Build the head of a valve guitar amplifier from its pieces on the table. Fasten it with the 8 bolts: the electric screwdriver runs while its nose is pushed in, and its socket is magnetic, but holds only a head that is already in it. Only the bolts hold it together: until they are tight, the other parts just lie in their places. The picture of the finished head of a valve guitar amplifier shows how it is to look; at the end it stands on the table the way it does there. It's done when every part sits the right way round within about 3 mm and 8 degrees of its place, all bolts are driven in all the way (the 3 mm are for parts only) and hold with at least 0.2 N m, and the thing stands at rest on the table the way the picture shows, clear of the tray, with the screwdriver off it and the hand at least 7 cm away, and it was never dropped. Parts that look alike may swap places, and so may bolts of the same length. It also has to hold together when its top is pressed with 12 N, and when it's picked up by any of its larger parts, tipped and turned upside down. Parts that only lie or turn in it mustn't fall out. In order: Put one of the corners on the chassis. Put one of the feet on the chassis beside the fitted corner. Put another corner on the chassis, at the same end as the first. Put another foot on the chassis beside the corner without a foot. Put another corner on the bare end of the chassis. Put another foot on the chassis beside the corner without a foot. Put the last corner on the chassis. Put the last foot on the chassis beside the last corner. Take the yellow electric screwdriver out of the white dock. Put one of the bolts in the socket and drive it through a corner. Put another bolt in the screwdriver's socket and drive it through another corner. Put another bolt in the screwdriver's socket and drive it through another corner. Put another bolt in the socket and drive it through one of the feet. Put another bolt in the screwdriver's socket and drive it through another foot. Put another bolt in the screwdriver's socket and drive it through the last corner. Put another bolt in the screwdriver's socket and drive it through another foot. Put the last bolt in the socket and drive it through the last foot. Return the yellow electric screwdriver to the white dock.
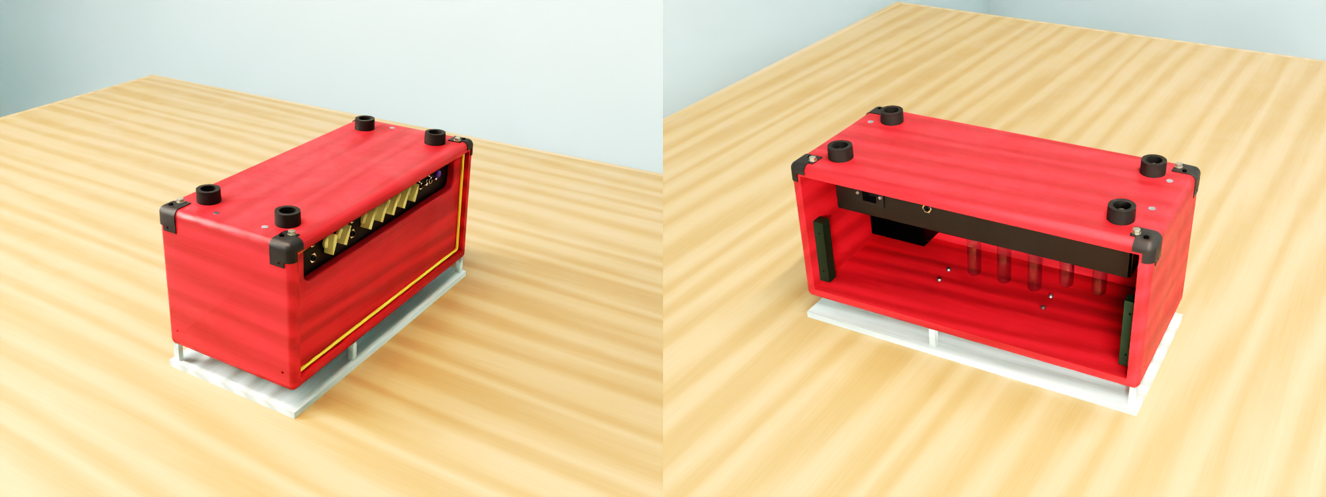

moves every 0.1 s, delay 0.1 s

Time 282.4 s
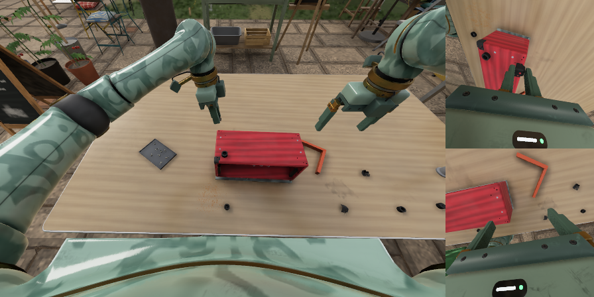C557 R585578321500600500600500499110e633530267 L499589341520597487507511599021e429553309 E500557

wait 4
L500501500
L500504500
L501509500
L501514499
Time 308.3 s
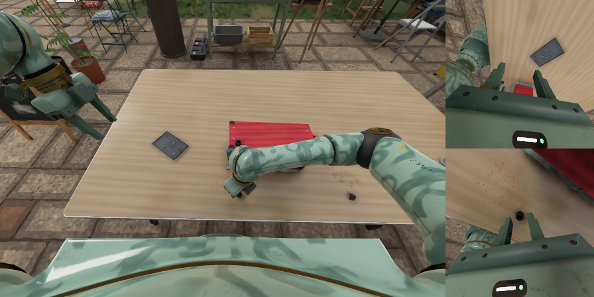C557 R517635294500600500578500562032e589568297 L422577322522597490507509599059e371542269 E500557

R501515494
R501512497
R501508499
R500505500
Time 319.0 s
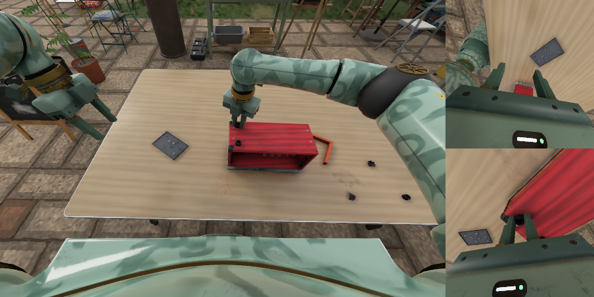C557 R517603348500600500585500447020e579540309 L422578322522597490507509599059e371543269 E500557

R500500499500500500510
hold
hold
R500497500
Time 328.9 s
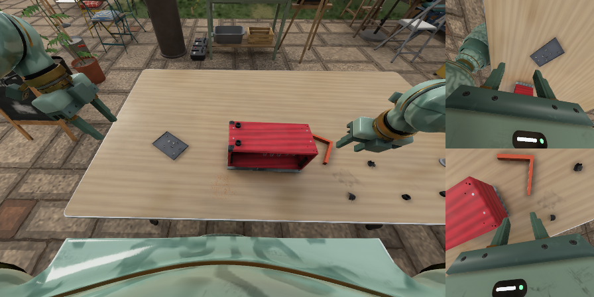C557 R601595316508597525596499473042e639534244 L421577322522597490507509599059e371543269 E500557

hold
hold
hold
B499499500
B493495500
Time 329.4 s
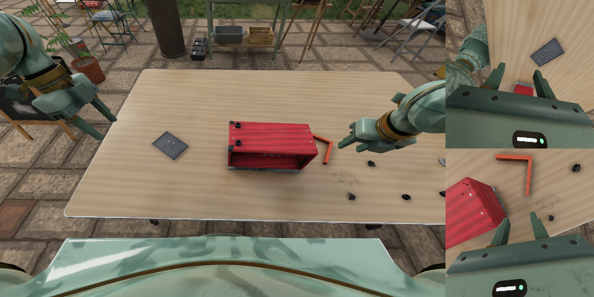C557 R602595316508597525596499473042e639534244 L422578322522597490507509599059e371543269 E500557

B485488500
B477481500
B471476500
B467472500
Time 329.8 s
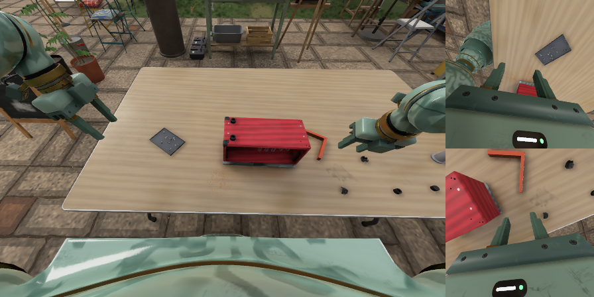C557 R602595316508597524596498473042e638534245 L422578322522597490507509599059e370543270 E500557

B464471501
B464471501
R500499499 B467473500
B472477500
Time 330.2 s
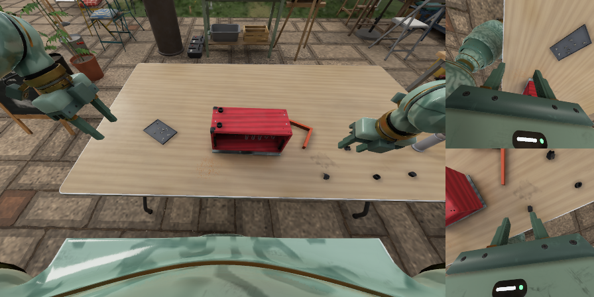C557 R602595316508597525596499473042e638534246 L422577322522597490507508599059e370543271 E500557

B479483500
B487489500
hold
hold
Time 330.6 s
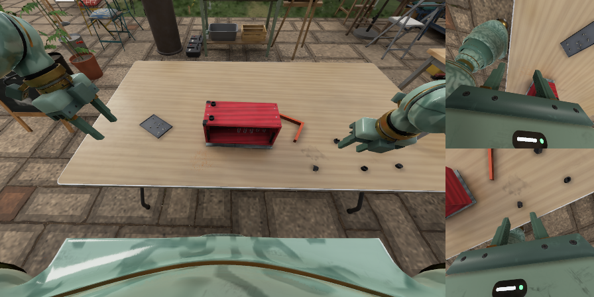C557 R602595316508597525596499473042e639534245 L421577322522597490507508599059e371543269 E500557

hold
hold
hold
hold
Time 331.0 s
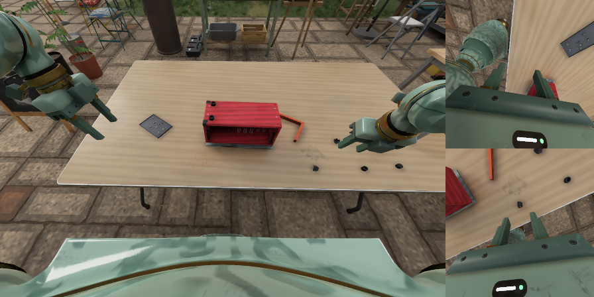C557 R602595316508597525596499473042e639534244 L421577322522597490507508599059e371543269 E500557

hold
hold
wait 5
R500501499
R501505499
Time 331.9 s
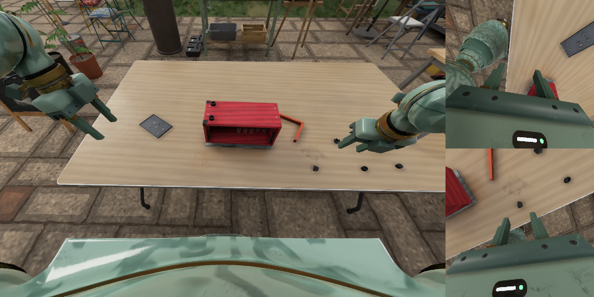C557 R602595316508597525596499473042e639534244 L422577322522597490507509599059e371543269 E500557

R501512499
R501522500
R500530500
R500539500
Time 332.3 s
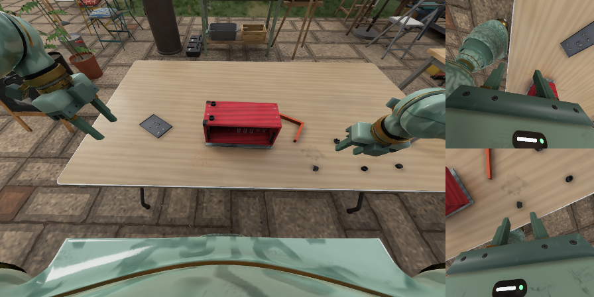C557 R602600316508597525596499473042e639534244 L422577322522597490507508599059e371543269 E500557

R500545501
R500548501
R500546502
R500539501501500500500
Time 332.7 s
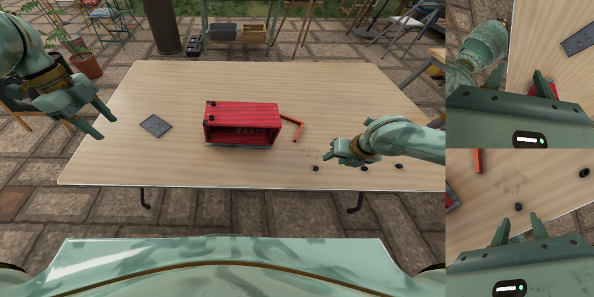C557 R602619317508597524596498473042e638539249 L422577322522597490507508599059e371543269 E500557

R499532500
R499522500
R500514500
hold
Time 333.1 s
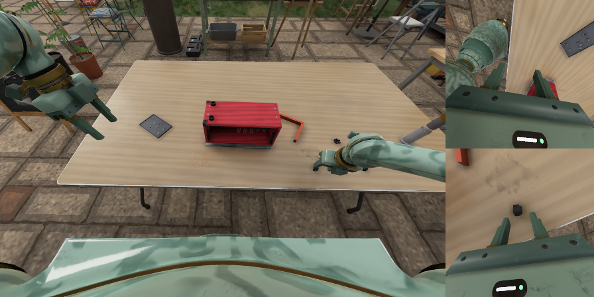C557 R602633317509597525596499472042e636544254 L421577322522597490507508599059e371543269 E500557

R500501500
hold
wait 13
R500500499501500500489
R499504501504502499500
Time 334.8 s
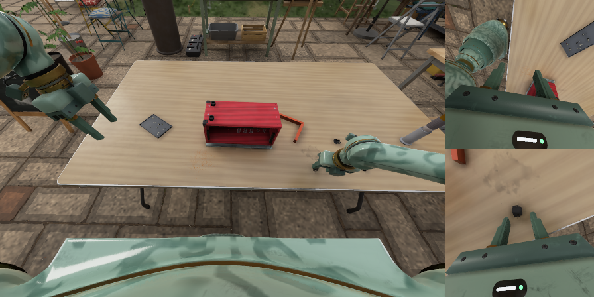C557 R602635317509596525596499473042e636545254 L422577322522597490507509599059e371543269 E500557

R499508504507504497500
R498511505509504497500
R497511505508503497500e497506507
R498509503505502498500
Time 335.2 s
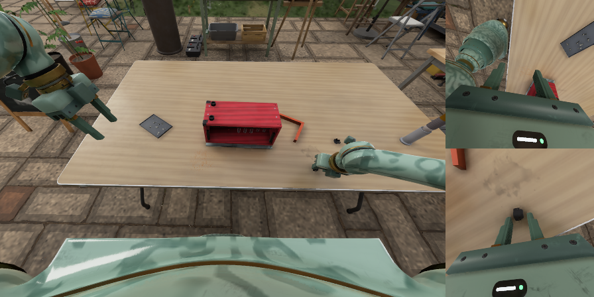C557 R602638319513594533595498468031e636547255 L422578322522597490507509599059e371543269 E500557

R499505502
hold
hold
hold
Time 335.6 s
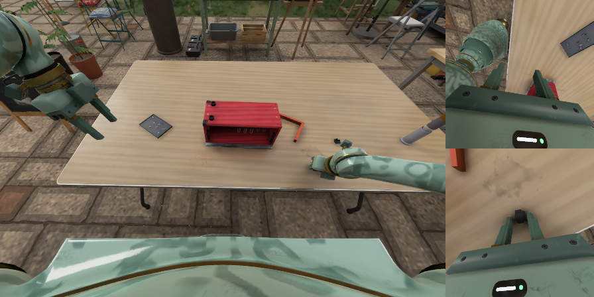C557 R601641320515592537594498466031e635548257 L422577322522597490507509599059e371543269 E500557

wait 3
R501501499
R501502499
R501503500
R500502500
R500500500
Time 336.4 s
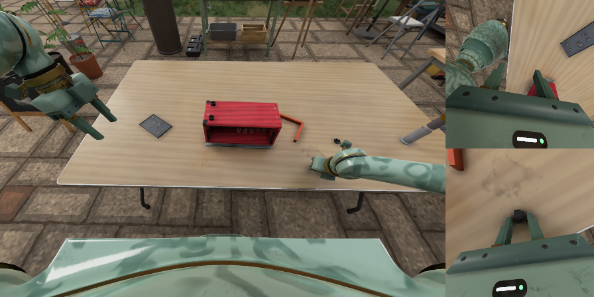C557 R601641319515592536594498466031e635548257 L421577322522597490507509599059e371543269 E500557

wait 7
R500499499
R499498498
hold
hold
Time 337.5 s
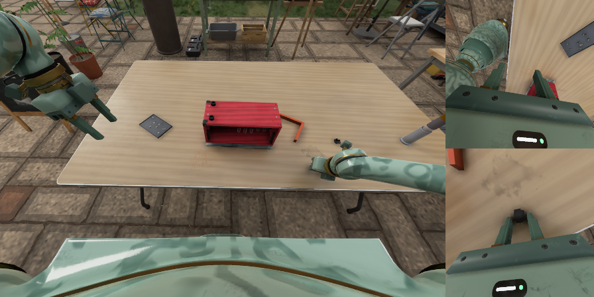C557 R601641319515592537594498466031e635548257 L422577322522597490507509599059e371543269 E500557

R500500499500500500497
R500500499500500500496
R500500499500500500509
R500499500500500500497
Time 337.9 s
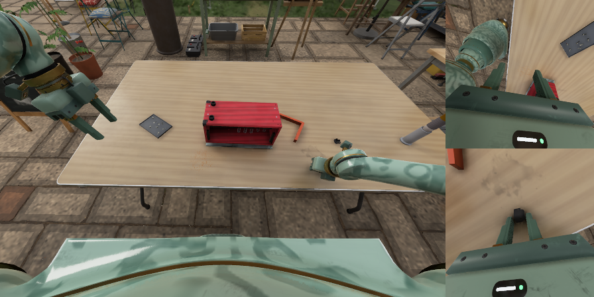C557 R601641319515592537594498466027e635548257 L421577322522597490507509599059e371543269 E500557

hold
hold
R500500500500500500497
hold
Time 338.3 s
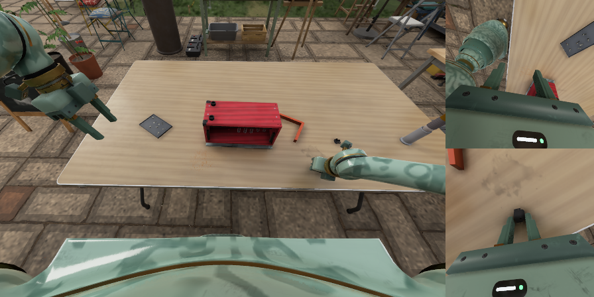C557 R601641319515592536594498466021e635548257 L422577322522597490507509599059e371543269 E500557

R500500499500500500497
hold
hold
R500500500500500500496
R500500500500500500509
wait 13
R500499500
R500496499
R499491499500501501500
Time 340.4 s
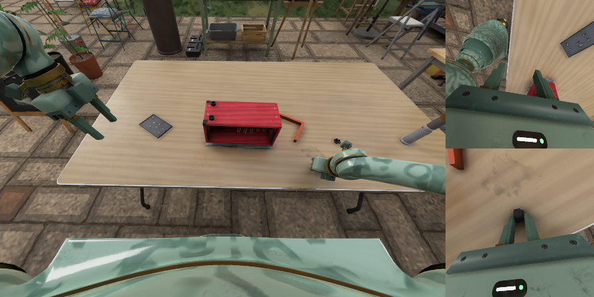C557 R601641319515592536594498466021e635548257 L422577322522597490507509599059e371543269 E500557

R497483501499502502500
R493476504499505504500
R489468507498509506500
R485462509497513508500
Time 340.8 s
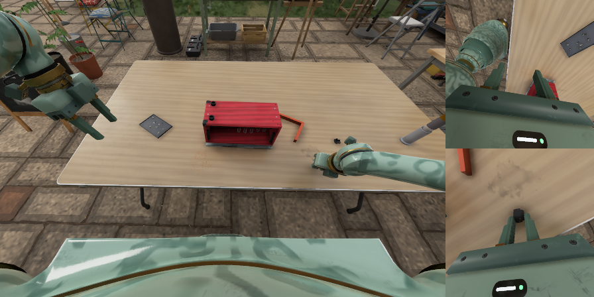C557 R600634320513593535593501463021e636546255 L421577322522597490507509599059e371543269 E500557

R481459512497517511500
R477459516496520514500
R472459520495522516500
R469461523494524517500
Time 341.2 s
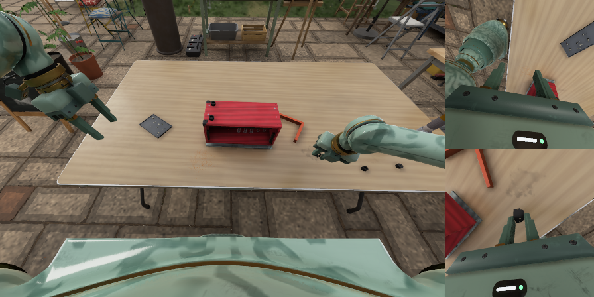C557 R592617325506596529580513442021e636542258 L422577322522597490507508599059e371543269 E500557

R467464524493526517500e488490528
R466468525492527518500
R465472525492528519500
R463478524491529519500
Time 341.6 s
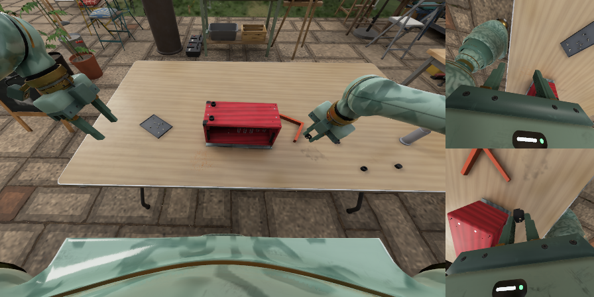C557 R578603336491598520548522415021e631539270 L422578323522597490507508599059e371543269 E500557

R463485524490528519500
R466492521491525517500
R473500516493519513500
R482505511495513510500
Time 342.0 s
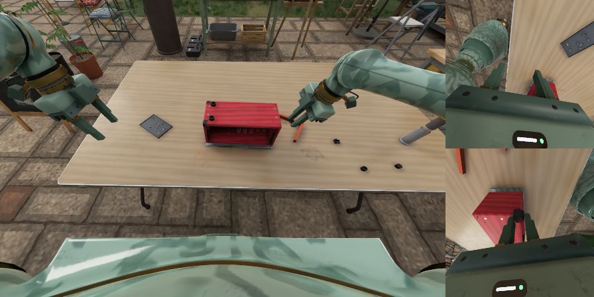C557 R563596346471595514504515401021e624538281 L422578323522597490507509599059e371543269 E500557

R491506506498507506500
R497505501
R499503499
R500501499500500500500
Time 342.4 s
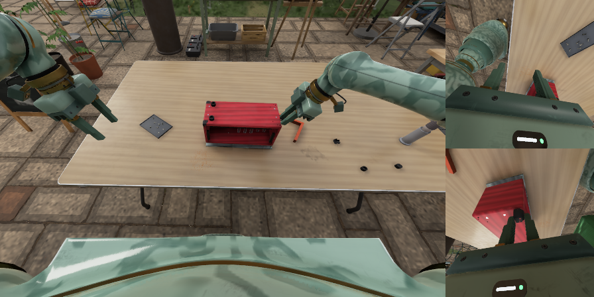C557 R558598349464592513490510401021e621541283 L422578323522597490507509599059e371543269 E500557

hold
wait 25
R500500500
R499502499499501499500
R499504499498501498500
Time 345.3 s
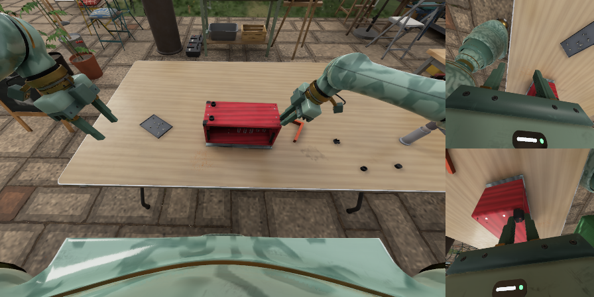C557 R558599349464592513490510401021e621541283 L422578323522597490507509599059e371543269 E500557

R500505499
R500506499499500499500
R501506499
R501505499
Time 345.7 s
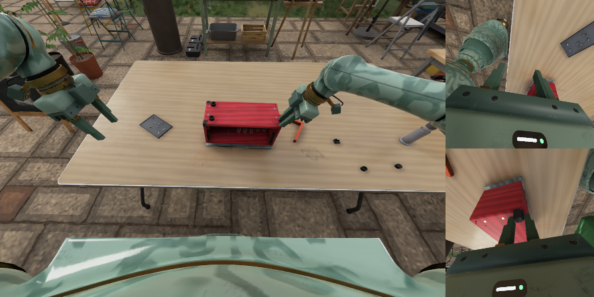C557 R558601349466593512489508401021e620541285 L422578323522597490507509599059e371543269 E500557

R500505499
R500504499
R500503500
R500502500
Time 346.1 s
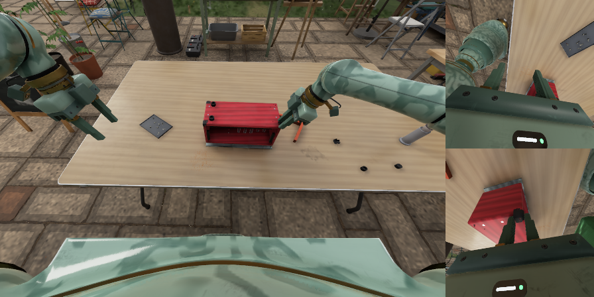C557 R558603349466593511489508401021e620542285 L422578323522597490507509599059e371543269 E500557

R500502499
R500502499
hold
R500501500
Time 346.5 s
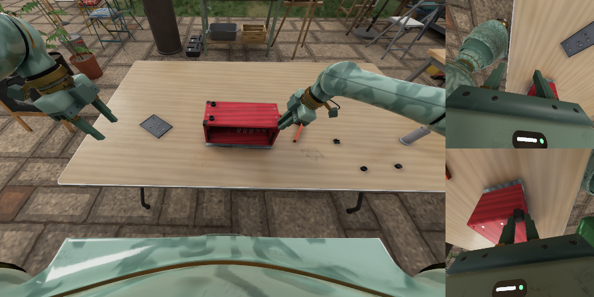C557 R558604349466593511489508401021e620543285 L422578323522597490507509599059e371543269 E500557

R500502499
R500500500
R500499499
hold
